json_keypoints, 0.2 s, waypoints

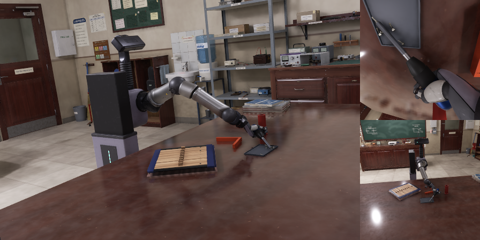R 168 -778 58, 69 -72 0, 18 17 -97, 0, tips 13 41 102, 18 48 103, 3 36 103, -10 46 101. Base. Camera -1496 -1586 526, 76 61 -20, 60 -79 -11
{"arm": {"points": [85.2, -691.0, 57.6, 166.5, -779.4, 67.4, 170.1, -775.9, 48.0], "thumb": [13.1, 41.0, 101.9], "index": [17.7, 48.3, 103.2], "middle": [3.4, 35.5, 103.2], "ring": [-9.8, 45.7, 101.0]}, "base": [0.0, 0.0, 0.000]}

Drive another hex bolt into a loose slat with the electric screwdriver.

{"arm": {"points": [101.7, -697.2, 58.2, 173.5, -793.4, 67.5, 177.4, -790.3, 48.1], "thumb": [12.2, 49.2, 98.9], "index": [17.3, 40.8, 100.2], "middle": [4.1, 34.1, 102.2], "ring": [-9.7, 45.6, 100.9]}, "base": [-0.1, 0.0, 0.000]}
